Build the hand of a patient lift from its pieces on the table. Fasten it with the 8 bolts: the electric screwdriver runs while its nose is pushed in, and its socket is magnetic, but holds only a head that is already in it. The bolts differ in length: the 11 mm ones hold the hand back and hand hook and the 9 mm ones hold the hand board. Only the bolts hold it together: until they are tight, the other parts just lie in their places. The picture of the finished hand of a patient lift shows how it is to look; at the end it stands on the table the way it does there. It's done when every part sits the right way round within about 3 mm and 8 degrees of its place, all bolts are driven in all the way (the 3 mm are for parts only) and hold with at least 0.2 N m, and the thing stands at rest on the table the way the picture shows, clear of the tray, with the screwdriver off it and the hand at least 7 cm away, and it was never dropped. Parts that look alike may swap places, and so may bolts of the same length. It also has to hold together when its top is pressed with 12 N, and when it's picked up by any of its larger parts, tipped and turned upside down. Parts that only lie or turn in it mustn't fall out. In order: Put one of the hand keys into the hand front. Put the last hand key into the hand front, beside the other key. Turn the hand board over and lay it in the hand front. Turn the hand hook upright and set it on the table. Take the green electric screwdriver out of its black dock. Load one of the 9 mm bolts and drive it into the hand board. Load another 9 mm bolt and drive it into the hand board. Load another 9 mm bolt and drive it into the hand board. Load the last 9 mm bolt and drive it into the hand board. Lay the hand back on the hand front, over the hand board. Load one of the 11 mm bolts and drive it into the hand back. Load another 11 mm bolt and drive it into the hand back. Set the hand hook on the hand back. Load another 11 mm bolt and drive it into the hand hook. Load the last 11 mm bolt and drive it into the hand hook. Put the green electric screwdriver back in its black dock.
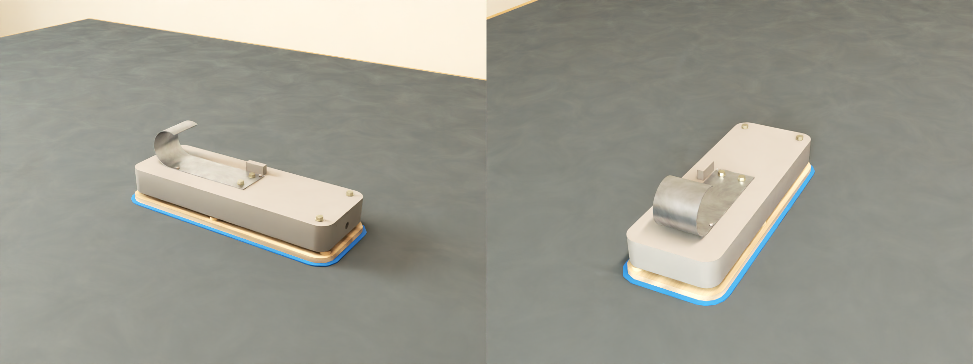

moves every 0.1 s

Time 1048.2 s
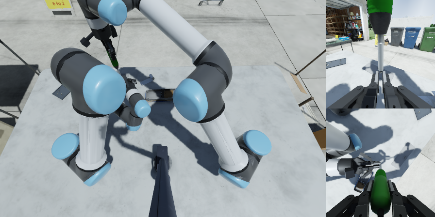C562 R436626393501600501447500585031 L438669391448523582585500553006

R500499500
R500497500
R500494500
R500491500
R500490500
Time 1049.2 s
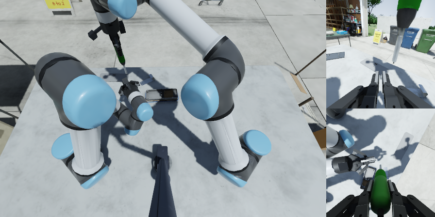C562 R448624397501600500465500594031 L445668384453529583584487553006

R548516502500524500500 L520510496500499468500
R548518497501525499500 L520512500499498464500
R548518494501525499500 L520513502498496462500
R547520489500525500500 L520513501497494463500
R547520485500525500500 L520513501495492463500
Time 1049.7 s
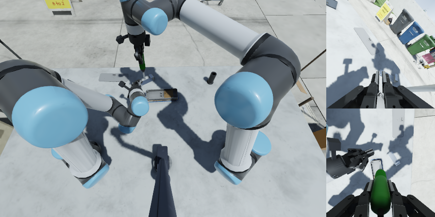C562 R474635393500600499512500599031 L456675384474556579553440560006

R545521483500525499500 L520513500494491464500
R544523482500525499500 L518513500493490465500
R543525481500525499500 L518512500492488465500
R540526481500524500500 L518511500490487466500
R534525483500520500500 L518510501489486468500
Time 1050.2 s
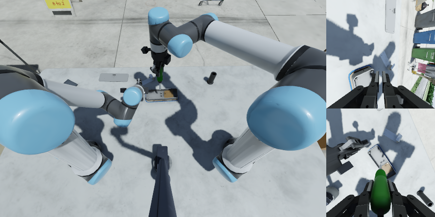C562 R497649384500600500555500583031 L466682384500575566495434575006

R526523486499516499500 L518510503488485468500
R515519492499510499500 L518510502486485469500
R507517496500505499500 L519511501485484469500
R502511499 L519510501484483470500
R500504500500500500500 L519511502483483471500
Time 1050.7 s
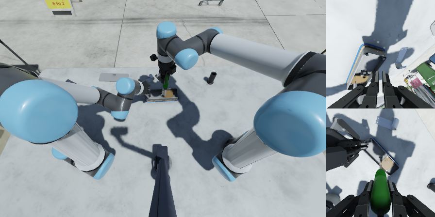C562 R503658381501600500566500575031 L475687384525583550446468578006

L518511502482483473500
L517512502481483474500
L515514502482485476500
L513517502485487480500
L509519501489491486500
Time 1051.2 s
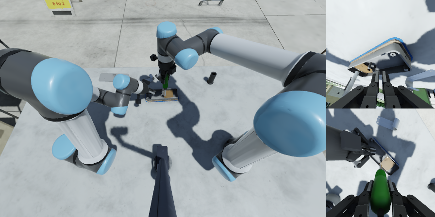C562 R503658381500600499565500576031 L485695385550580533422525557006

L504519500494496492500
L501514500498499497500
hold
hold
hold
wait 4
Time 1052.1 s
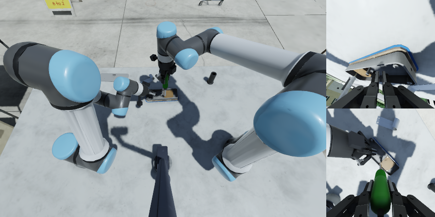C562 R503658381500600499565500576031 L485700385553579532422530555006

hold
hold
hold
hold
hold
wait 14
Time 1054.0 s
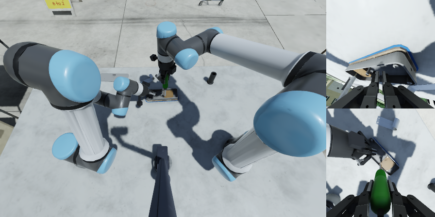C562 R503658381500600499565500576031 L485700385553579532422530555006

hold
hold
hold
hold
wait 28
R500501500
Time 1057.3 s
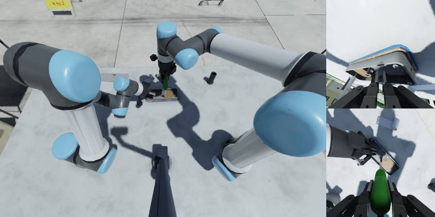C562 R503658381500600499565500576031 L485700385553579532422530555006

R500503500
R500505500
R500505500
R500504500
R499504500
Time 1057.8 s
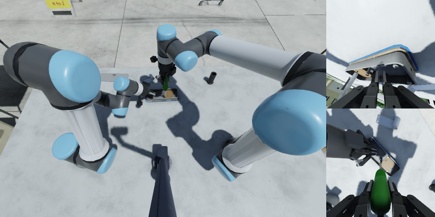C562 R503661381500600499565500576031 L485700385553579532422530555006

R499504500
R499503500
R500502501
R501502500
R500499500
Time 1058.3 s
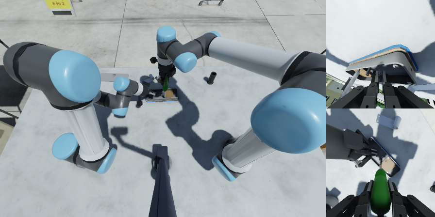C562 R502663381500600499565501576031 L485700385553579532422530555006

hold
hold
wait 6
R501499500
R500498499
hold
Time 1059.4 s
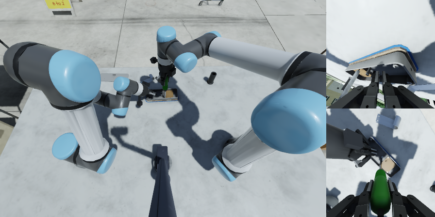C562 R503662381500600499565500576031 L485700385553579532422530555006

R500499499
R500501500
R500501500
R500502500
R500502500
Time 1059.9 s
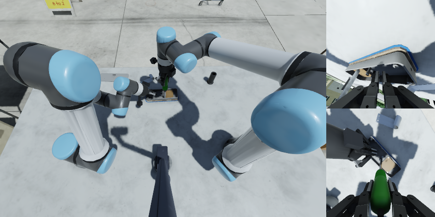C562 R502663380500600499565500576031 L485700385553579532422530555006

R500502500
R500501500
R500501500
R500499500
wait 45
R499500499
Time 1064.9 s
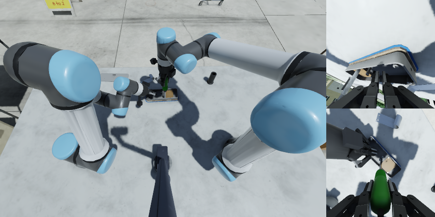C562 R502664380500600499565500576031 L485700385553579532422530555006

hold
R500501499
R501501500
hold
R501500500
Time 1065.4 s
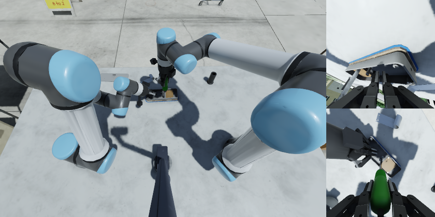C562 R502664380500600499565500576031 L485700385553579532422530555006

R501500501
hold
R499500501
hold
R499500500
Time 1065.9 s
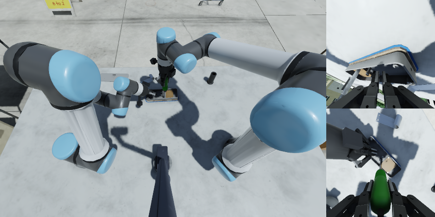C562 R502664380501600499565501576031 L485700385553579532422530555006

hold
R499500499
R500500499
hold
hold
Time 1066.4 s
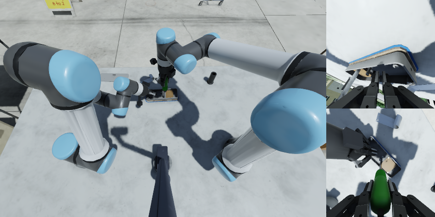C562 R502664380501600499565500576031 L485700385553579532422530555006

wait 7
R500501500
hold
R500502500
R500503500
R500503501
R500503501
R500504501
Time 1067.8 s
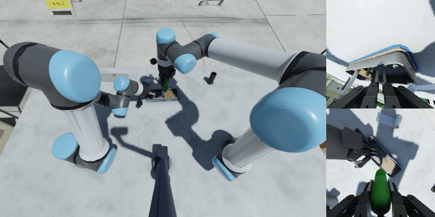C562 R502664380501600499565500576031 L485700385553579532422530555006

hold
hold
R500502500
hold
hold
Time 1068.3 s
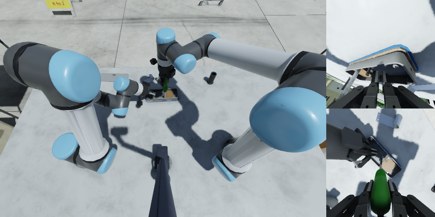C562 R502664381501600499565500576031 L485700385553579532422530555006

hold
hold
hold
hold
R500503500
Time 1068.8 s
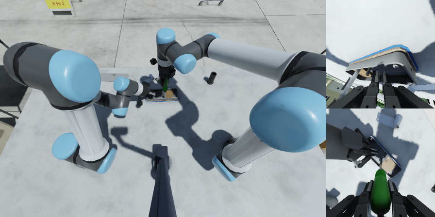C562 R502664381501600499565500576031 L485700385553579532422530555006

hold
hold
hold
R500503499
hold
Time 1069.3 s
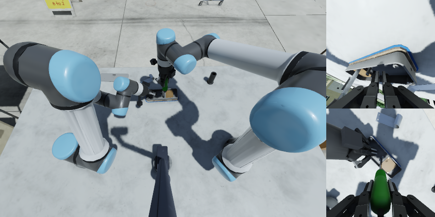C562 R502665380501600499565500576031 L485700385553579532422530555006

hold
hold
R500503500
hold
hold
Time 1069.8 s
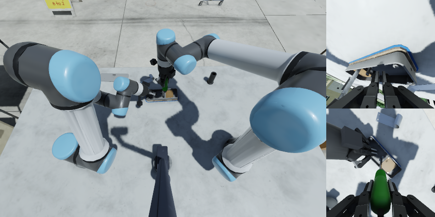C562 R502665380501600499565500576031 L485700385553579532422530555006

R500503500
hold
R500503500
R500503500
hold
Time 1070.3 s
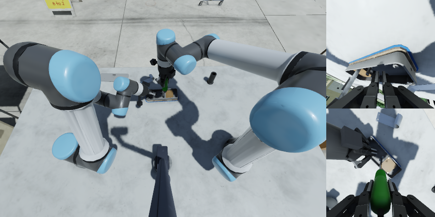C562 R502665380501600499565500576031 L485700385553579532422530555006

R500503500
R501503500
hold
R500503499
hold
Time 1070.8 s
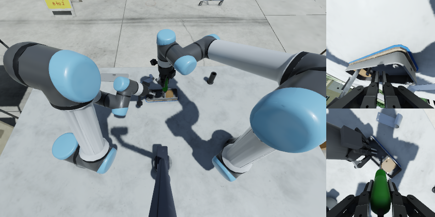C562 R502665380500600499565500576031 L485700385553579532422530555006

R500503500
R501504501
hold
R501504500
hold
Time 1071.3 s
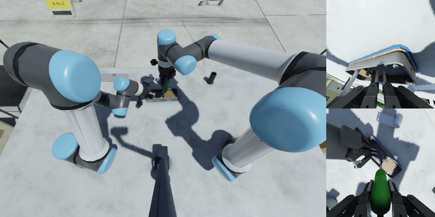C562 R502666380500600499565501576031 L485700385553579532422530555006

R500504500
R500504500
hold
R500504500
R500505500
